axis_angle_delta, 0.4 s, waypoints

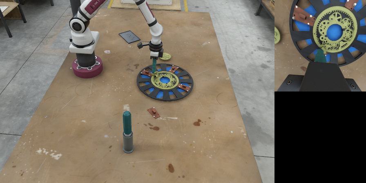R 383 -13 795, 0 0 -100, -11 -99 0, 0. Camera 385 -996 1563, -7 72 -69, 100 10 0

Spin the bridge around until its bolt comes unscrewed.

position: 1.2 -1.5 0.0; rotation: -0.18 -0.50 0.85 0.1; gripper: 0.0
